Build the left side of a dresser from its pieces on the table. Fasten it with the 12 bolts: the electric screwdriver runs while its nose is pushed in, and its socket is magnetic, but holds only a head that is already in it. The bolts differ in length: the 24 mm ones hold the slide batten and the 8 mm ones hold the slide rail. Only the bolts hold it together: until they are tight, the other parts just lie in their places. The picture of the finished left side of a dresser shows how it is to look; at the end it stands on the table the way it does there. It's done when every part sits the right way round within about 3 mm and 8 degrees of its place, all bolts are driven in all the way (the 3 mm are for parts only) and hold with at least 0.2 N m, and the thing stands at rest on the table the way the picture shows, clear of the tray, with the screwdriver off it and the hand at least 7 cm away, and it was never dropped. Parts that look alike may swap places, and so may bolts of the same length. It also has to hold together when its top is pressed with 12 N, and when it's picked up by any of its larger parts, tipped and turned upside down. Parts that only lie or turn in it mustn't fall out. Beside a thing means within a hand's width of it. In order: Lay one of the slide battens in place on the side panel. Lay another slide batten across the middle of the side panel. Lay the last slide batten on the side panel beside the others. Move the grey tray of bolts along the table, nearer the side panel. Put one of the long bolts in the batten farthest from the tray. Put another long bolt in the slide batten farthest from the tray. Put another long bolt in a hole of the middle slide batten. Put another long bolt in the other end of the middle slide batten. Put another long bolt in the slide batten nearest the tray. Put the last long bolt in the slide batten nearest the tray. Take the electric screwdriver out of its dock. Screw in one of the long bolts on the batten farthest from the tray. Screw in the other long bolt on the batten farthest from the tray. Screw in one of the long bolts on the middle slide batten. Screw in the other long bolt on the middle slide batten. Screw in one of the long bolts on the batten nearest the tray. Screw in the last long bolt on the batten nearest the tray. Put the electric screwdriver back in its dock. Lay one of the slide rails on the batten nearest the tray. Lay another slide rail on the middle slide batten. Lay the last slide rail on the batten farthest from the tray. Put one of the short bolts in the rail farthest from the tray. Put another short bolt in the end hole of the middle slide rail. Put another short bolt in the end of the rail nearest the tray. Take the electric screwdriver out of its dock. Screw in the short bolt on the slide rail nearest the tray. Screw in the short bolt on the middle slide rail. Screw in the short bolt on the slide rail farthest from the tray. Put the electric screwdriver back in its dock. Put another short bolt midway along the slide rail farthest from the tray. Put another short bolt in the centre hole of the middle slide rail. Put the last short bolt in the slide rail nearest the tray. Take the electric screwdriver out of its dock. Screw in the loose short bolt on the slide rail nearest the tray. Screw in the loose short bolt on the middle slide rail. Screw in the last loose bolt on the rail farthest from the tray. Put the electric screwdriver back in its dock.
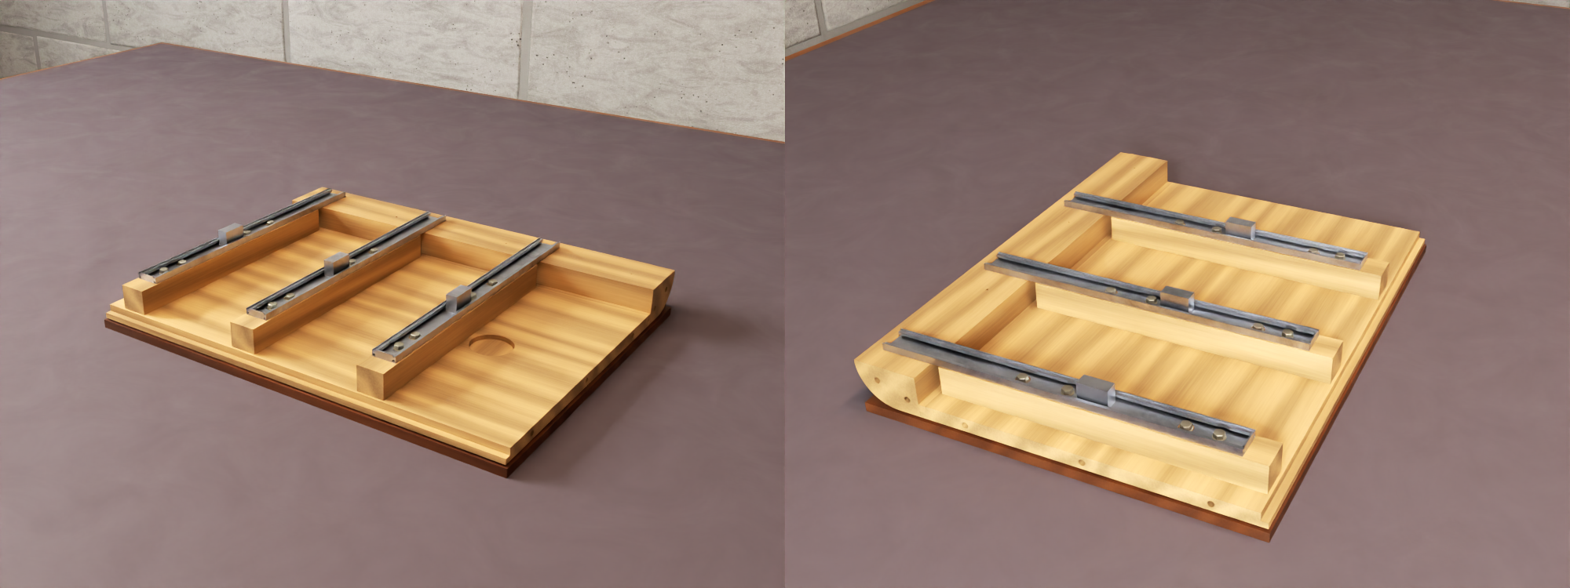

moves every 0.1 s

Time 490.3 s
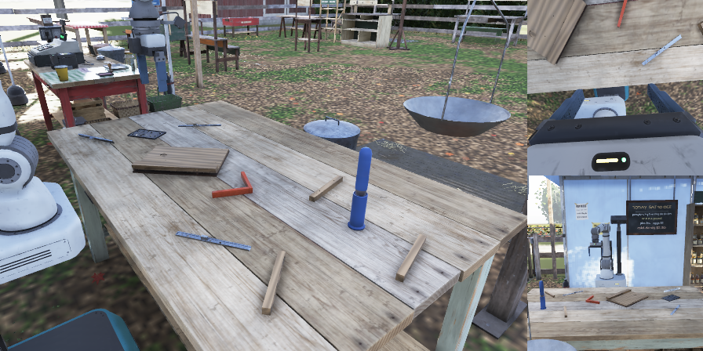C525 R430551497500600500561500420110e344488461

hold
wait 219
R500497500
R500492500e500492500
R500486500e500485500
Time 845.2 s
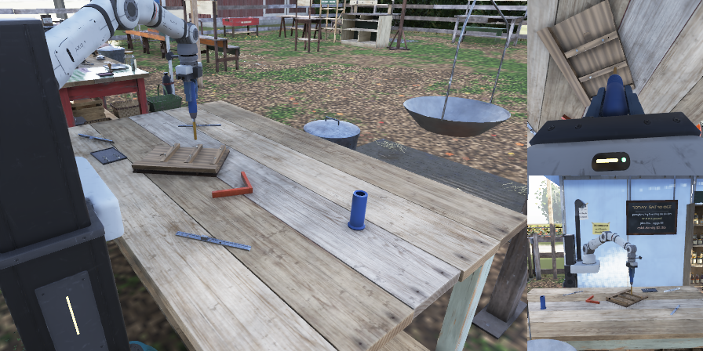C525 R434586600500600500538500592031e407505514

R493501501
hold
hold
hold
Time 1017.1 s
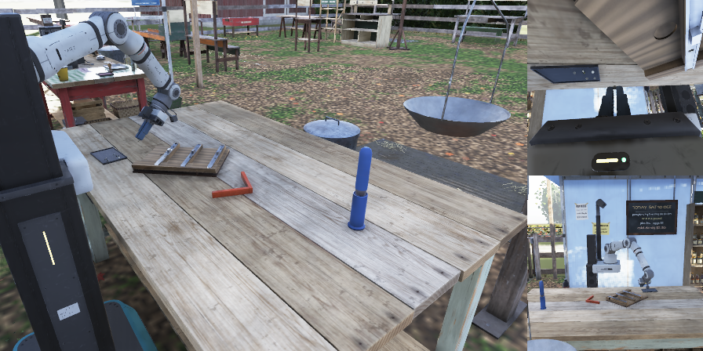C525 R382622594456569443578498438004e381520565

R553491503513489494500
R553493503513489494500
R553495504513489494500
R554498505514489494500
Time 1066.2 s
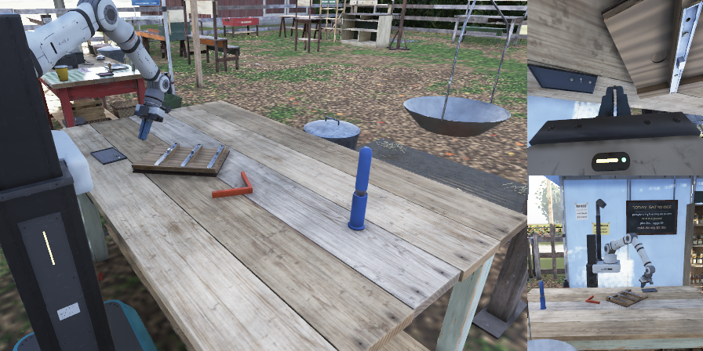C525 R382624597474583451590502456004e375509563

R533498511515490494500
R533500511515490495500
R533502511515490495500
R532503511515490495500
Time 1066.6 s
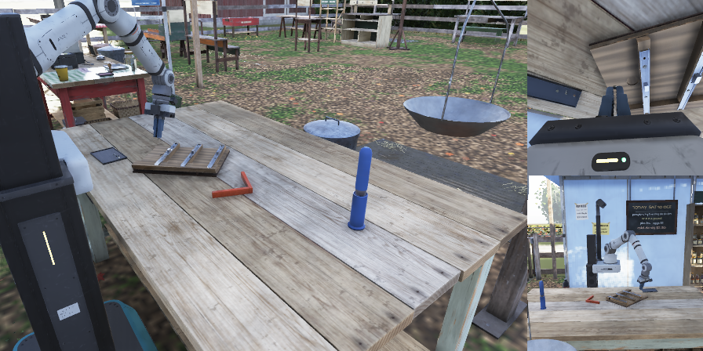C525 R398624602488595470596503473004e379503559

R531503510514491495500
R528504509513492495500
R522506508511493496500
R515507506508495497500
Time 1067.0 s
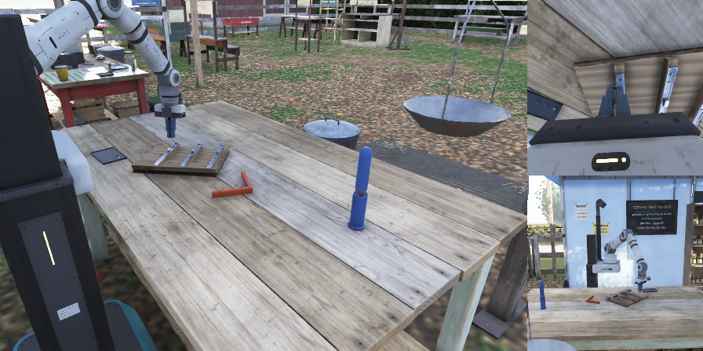C525 R410626607497599488599501485004e383500556

R508506503504497498500
R503504501
hold
hold
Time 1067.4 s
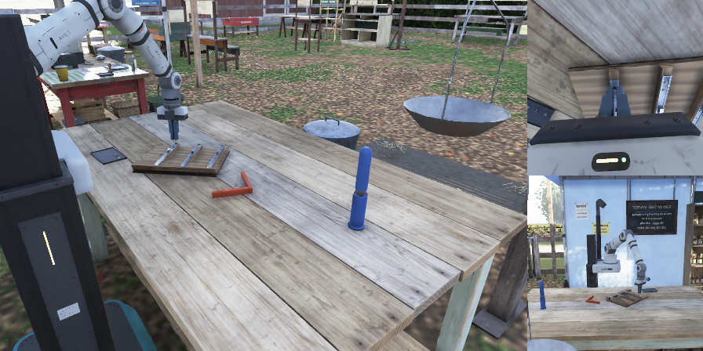C525 R412628607499600492599500488004e384501556

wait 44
R500501499
R500502498
R500503497
R499504497
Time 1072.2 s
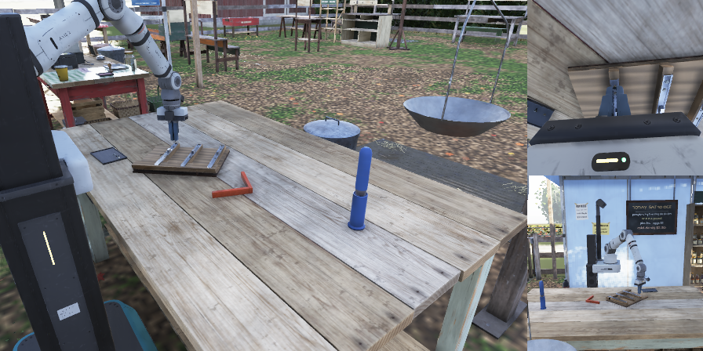C525 R412629607499600492599500488004e384501556

R499504497
R499504497
R500504497
R500504498
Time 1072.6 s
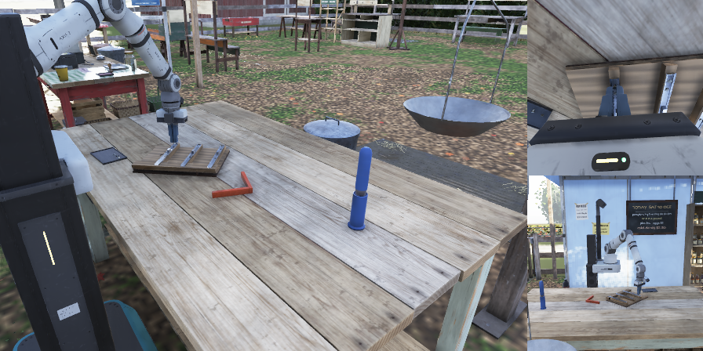C525 R411631605499600492599500488004e384502556

R500503499
R500503499
R500503499
R500503500
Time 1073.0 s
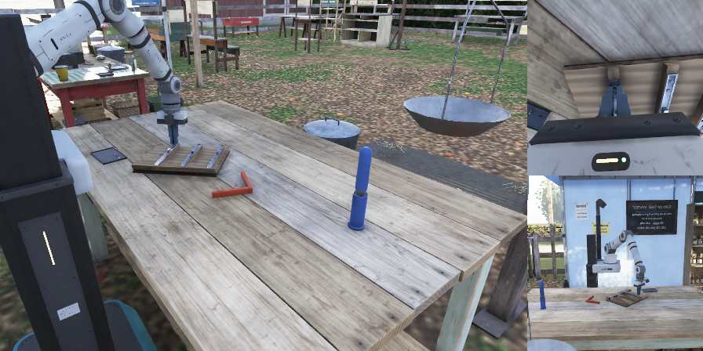C525 R411632605499600492599500488004e385503556

R500502500
R500502500
hold
R500501500
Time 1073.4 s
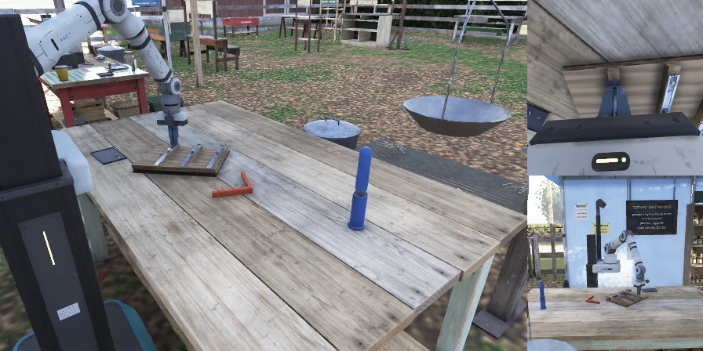C525 R411633605499600492599500488004e385503556

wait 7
R500500500
hold
R500500500500500500514
R500500500500500500508
hold
hold
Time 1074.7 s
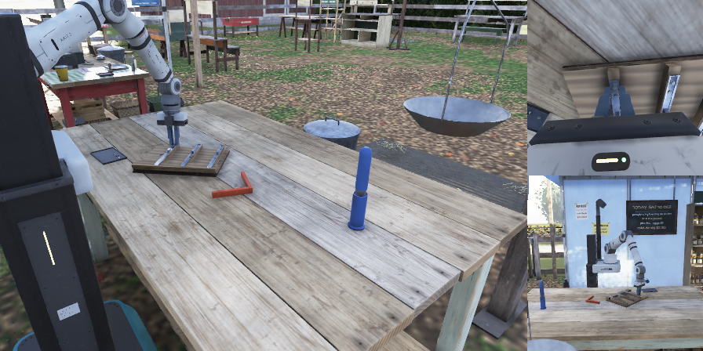C525 R411633605499600492599500488012e385503556

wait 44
R500498500
R501494499
R503489497
R506485495500500500540
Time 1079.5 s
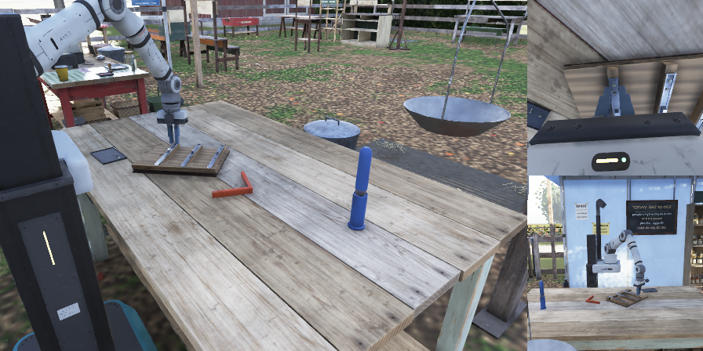C525 R412630605499600492599500488012e385501555

R513479492501500500540
R521473489501500500540
R528470484501500500537
R533470481
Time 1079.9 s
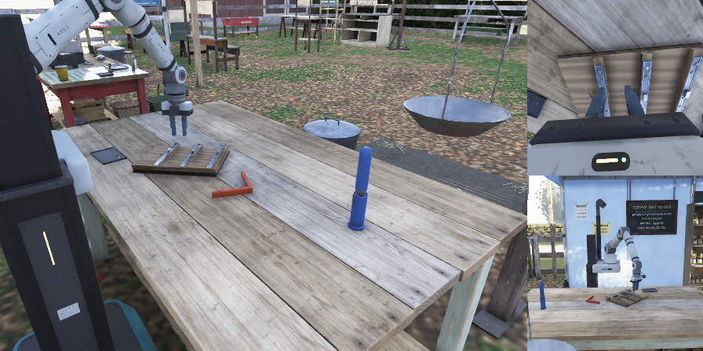C525 R420620600499600493599500488036e388493549

R536470479
R536470479
R535471479500500500500
R535471479501500500500
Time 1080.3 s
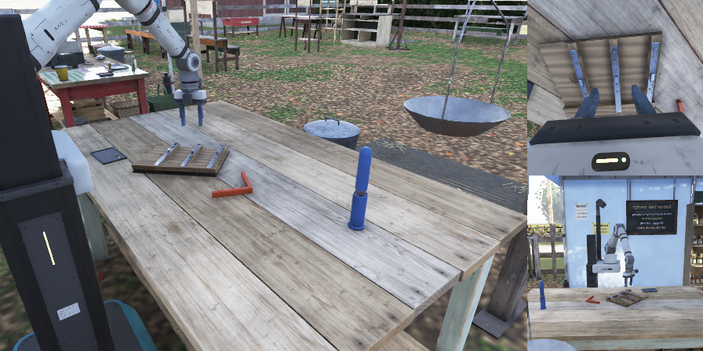C525 R436607591499600494599500488055e394486540

R535472478
R536473477
R536474477501500500500
R537474476
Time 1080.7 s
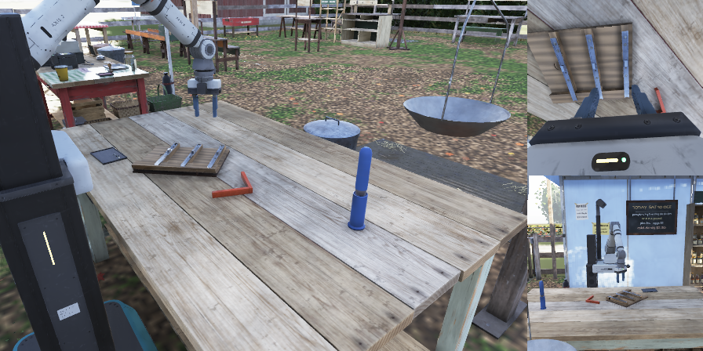C525 R451595581499600495599501488055e399482530

R538475476
R538478475
R539481476501500499500
R540482475
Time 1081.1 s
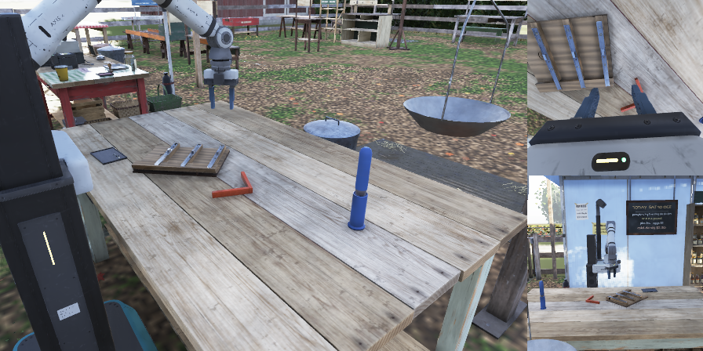C525 R468585570499600497599501488055e405481523

R541483475
R541485475500501500500
R542486474501501500500
R542486474
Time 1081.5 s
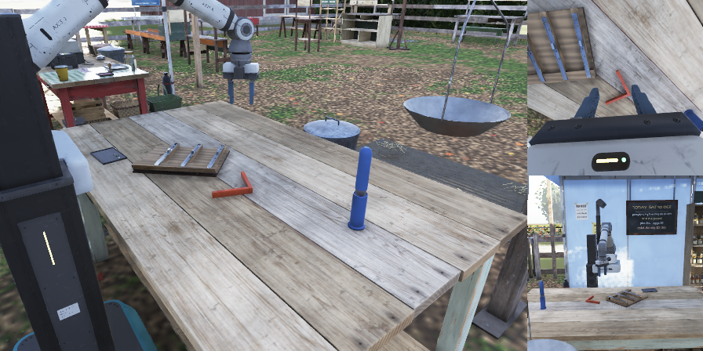C525 R486578559499600498599501487055e413484516

R542488474
R542489474501500500500
R542490474
R541491474501500499500
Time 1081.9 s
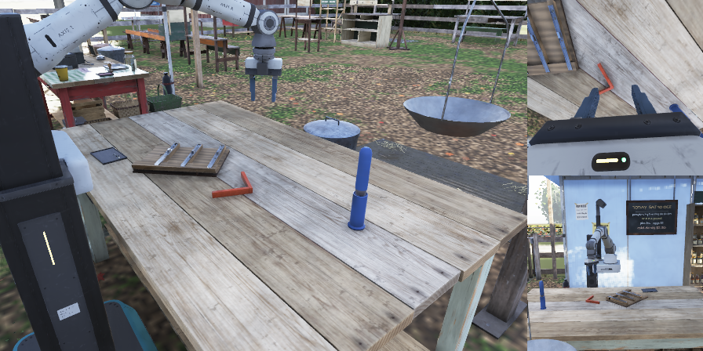C525 R504573548499600499599501487055e422494511

R537493478
R532495482
R522497487
R512499492
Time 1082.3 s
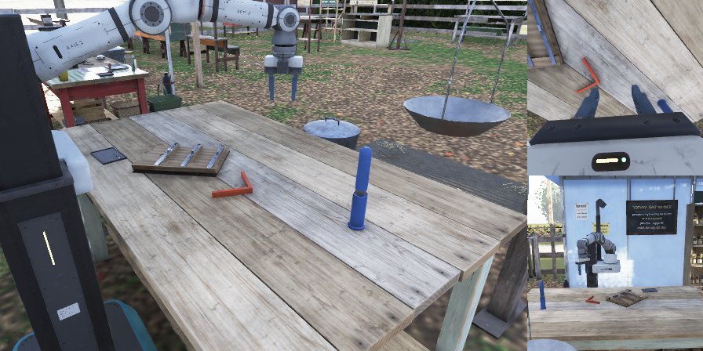C525 R517571539499600500599501487055e431508507

R505499497
R501499499501500500500
hold
R500500500
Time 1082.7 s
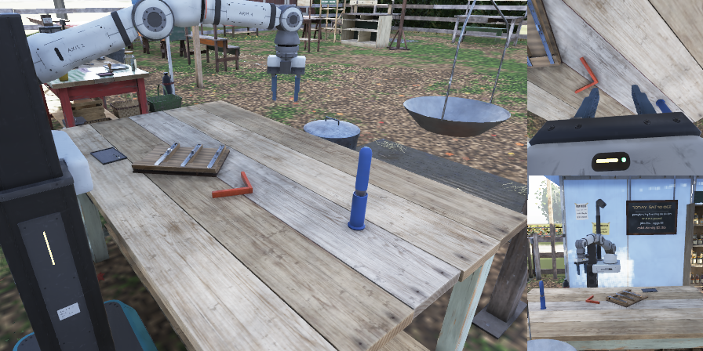C525 R519570538499600501599501487055e432510507

R500500501
hold
hold
B496500500
